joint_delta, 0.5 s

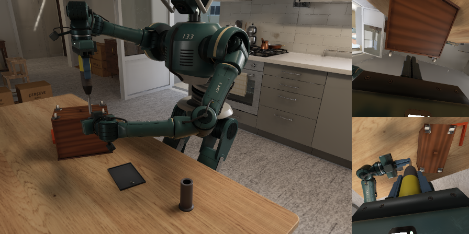R joints 106 21 -88 81 -76 100 70, 496 -77 365, 0 -1 -100, -17 -99 1, 37. L joints 48 16 -53 66 -57 64 -84, 498 -67 190, -17 -97 -19, 98 -18 -1, 2. Torso joints 418. Base. Camera 881 823 577, -62 -68 -38, -74 67 1

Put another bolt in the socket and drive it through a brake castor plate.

R491503496506493490501464 L501500500501500500501498 B500500500
